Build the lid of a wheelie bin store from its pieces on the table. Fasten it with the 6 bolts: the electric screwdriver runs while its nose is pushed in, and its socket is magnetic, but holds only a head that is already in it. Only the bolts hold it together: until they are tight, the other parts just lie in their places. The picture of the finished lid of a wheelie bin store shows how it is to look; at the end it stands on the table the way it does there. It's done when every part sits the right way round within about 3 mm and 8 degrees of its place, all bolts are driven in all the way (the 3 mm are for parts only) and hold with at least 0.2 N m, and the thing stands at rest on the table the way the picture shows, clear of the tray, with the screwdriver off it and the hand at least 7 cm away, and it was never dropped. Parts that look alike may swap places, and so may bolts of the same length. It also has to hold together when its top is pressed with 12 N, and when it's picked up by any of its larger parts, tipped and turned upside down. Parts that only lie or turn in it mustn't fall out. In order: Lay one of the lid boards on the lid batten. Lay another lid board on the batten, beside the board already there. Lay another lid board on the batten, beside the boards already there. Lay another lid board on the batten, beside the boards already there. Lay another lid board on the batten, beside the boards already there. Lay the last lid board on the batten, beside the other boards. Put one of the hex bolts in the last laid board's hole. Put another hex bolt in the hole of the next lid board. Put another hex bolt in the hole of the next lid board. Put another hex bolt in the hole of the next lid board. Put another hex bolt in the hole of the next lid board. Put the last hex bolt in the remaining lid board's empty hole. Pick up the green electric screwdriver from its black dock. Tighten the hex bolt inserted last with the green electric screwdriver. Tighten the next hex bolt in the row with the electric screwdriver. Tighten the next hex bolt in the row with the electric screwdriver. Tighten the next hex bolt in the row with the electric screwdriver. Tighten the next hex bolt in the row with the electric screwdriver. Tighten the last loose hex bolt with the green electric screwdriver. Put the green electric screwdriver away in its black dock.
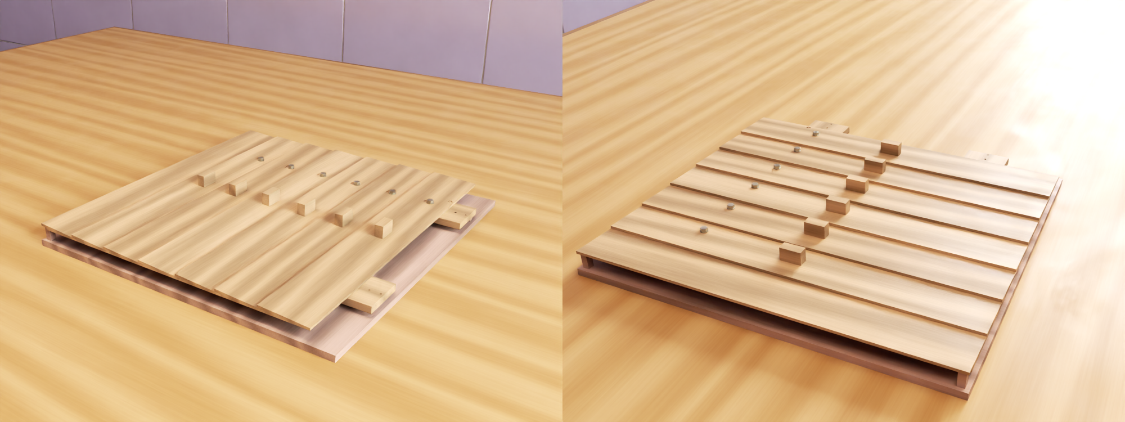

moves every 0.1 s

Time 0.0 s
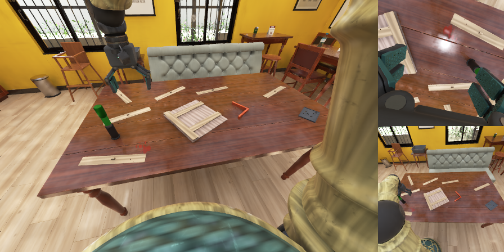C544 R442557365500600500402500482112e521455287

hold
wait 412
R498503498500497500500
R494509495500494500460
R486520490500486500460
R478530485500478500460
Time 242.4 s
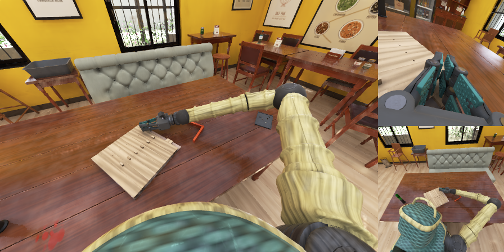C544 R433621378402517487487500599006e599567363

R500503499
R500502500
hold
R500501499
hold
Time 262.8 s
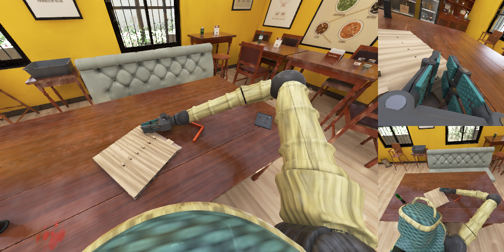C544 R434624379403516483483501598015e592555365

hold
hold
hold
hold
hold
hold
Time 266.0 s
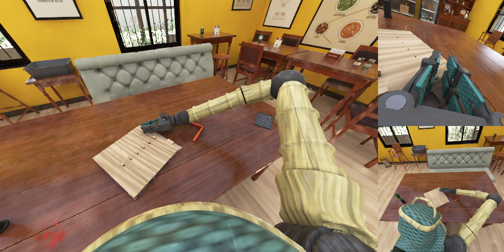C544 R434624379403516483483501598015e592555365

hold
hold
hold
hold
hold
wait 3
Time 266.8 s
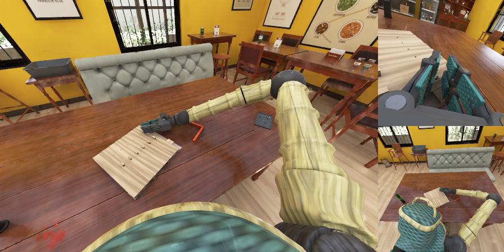C544 R434624379403516483483501598015e592555365

hold
hold
hold
hold
hold
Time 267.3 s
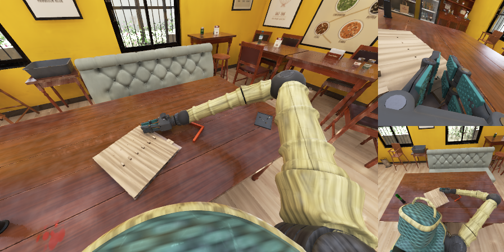C544 R434624379403516483483501598015e592555365

hold
hold
hold
hold
hold
hold
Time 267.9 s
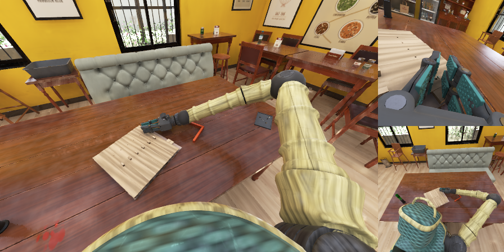C544 R434624379403516483483501598015e592555365

hold
hold
hold
hold
hold
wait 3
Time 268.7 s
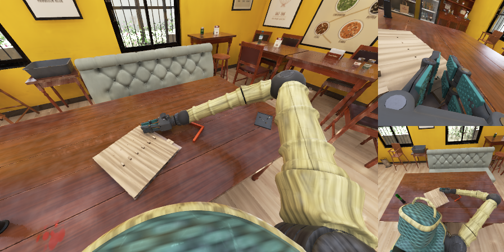C544 R434624379403516483483501598015e592555365

hold
hold
hold
hold
hold
hold
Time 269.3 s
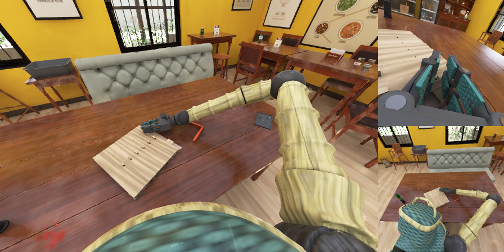C544 R434624379403516483483501598015e592555365

hold
hold
hold
hold
hold
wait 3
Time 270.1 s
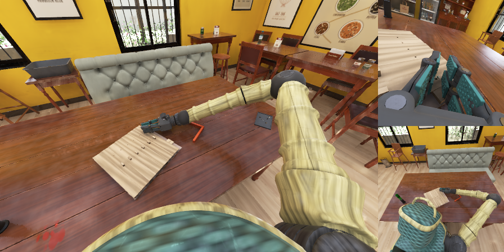C544 R434624379403516483483501598015e592555365

hold
hold
hold
hold
hold
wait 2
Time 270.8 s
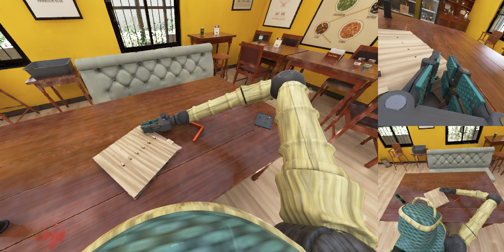C544 R434624379403516483483501598015e592555365

hold
hold
hold
hold
hold
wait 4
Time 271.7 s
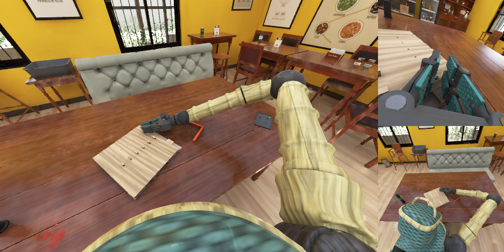C544 R434624379403516483483501598015e592555365

hold
hold
hold
hold
hold
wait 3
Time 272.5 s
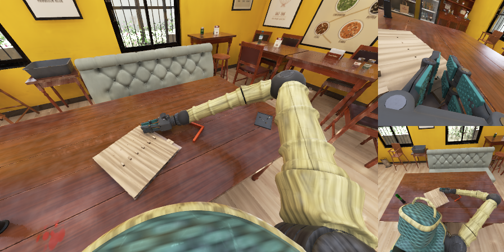C544 R434624379403516483483501598015e592555365

hold
hold
hold
hold
hold
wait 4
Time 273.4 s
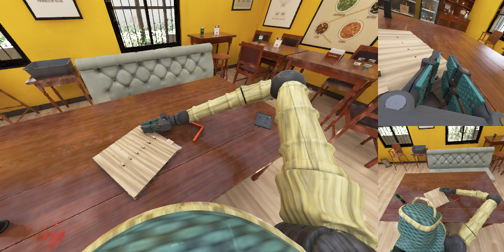C544 R434624379403516483483501598015e592555365

hold
hold
hold
hold
hold
hold
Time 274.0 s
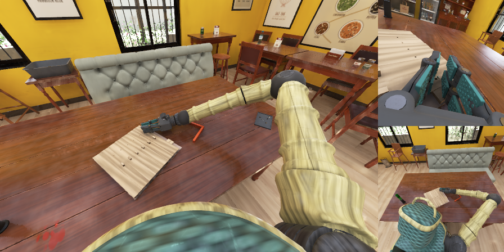C544 R434624379403516483483501598015e592555365

hold
hold
hold
hold
hold
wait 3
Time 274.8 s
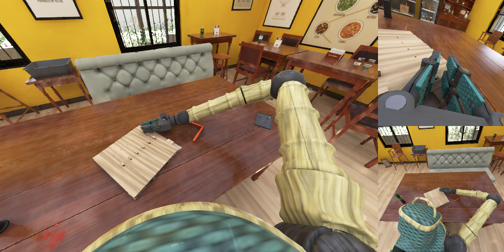C544 R434624379403516483483501598015e592555365

hold
hold
hold
hold
hold
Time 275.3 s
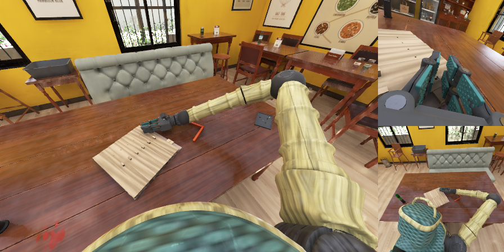C544 R434624379403516483483501598015e592555365

hold
hold
hold
hold
hold
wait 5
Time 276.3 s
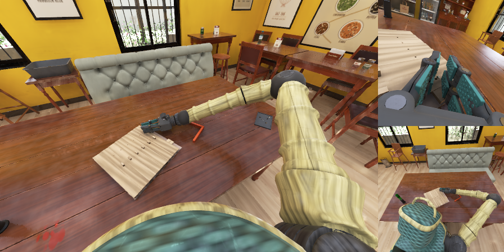C544 R434624379403516483483501598015e592555365

hold
hold
hold
hold
hold
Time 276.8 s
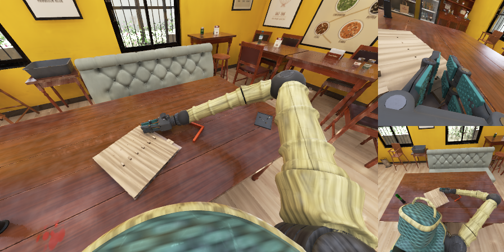C544 R434624379403516483483501598015e592555365

hold
hold
hold
hold
hold
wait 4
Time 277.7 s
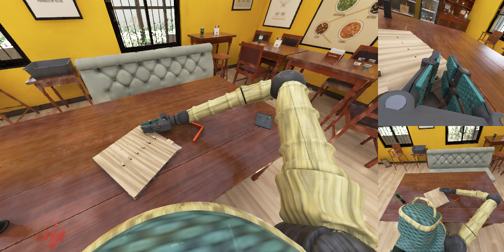C544 R434624379403516483483501598015e592555365

hold
hold
hold
hold
hold
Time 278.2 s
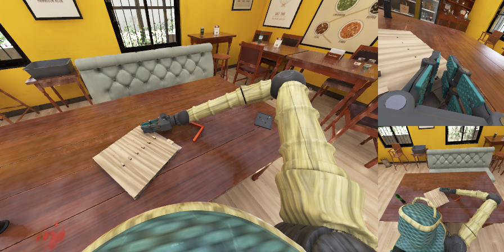C544 R434624379403516483483501598015e592555365

hold
hold
hold
hold
hold
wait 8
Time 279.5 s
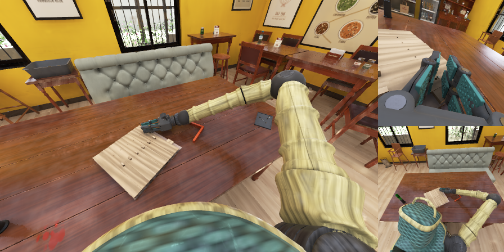C544 R434624379403516483483501598015e592555365

hold
hold
hold
hold
hold
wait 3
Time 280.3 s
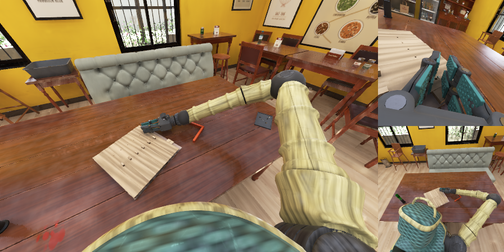C544 R434624379403516483483501598015e592555365

hold
hold
hold
hold
hold
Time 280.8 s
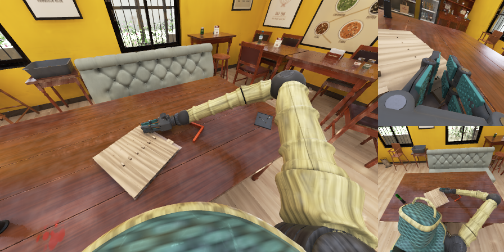C544 R434624379403516483483501598015e592555365

hold
hold
hold
hold
hold
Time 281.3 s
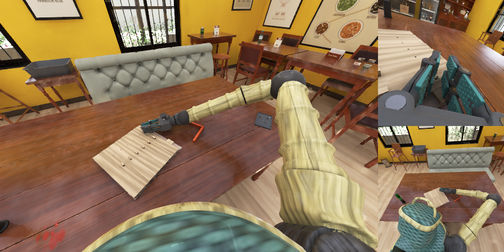C544 R434624379403516483483501598015e592555365

hold
hold
hold
hold
hold
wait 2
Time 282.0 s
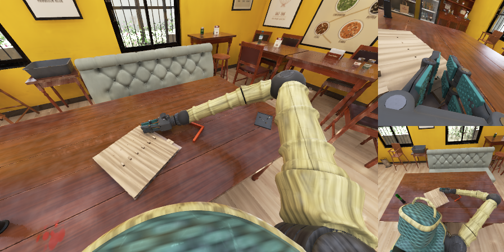C544 R434624379403516483483501598015e592555365

hold
hold
hold
hold
hold
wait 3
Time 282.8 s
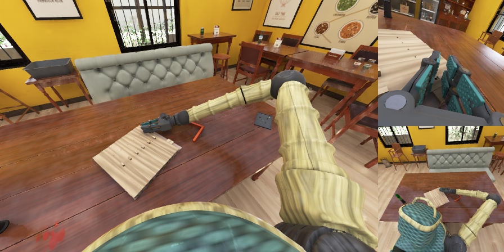C544 R434624379403516483483501598015e592555365

hold
hold
hold
hold
hold
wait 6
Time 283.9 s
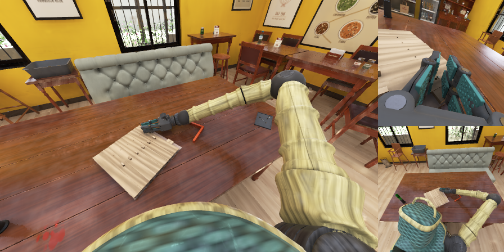C544 R434624379403516483483501598015e592555365

hold
hold
hold
hold
hold
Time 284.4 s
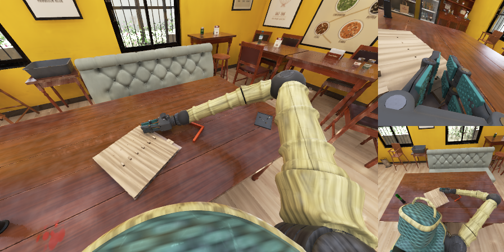C544 R434624379403516483483501598015e592555365

hold
hold
R500499500
R502493500
R507484500
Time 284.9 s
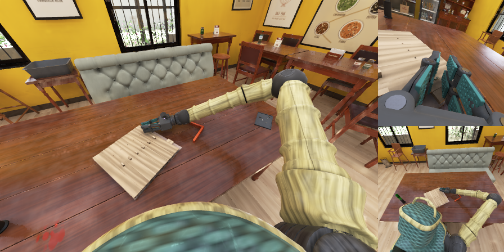C544 R435622379403516483483501598015e592554364

R514473502501501499500
R524471504501504497500
R537481505501507494500
R547492506501508491500
R551497507501509490500
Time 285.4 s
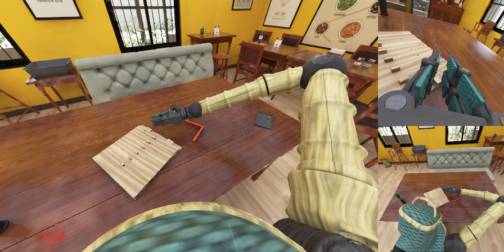C544 R454613382404526493493501600015e607540354

R550498507501510490505
R550500507500511490500
R550500507499511489500
R550501508499510489500
R550501509499510489500
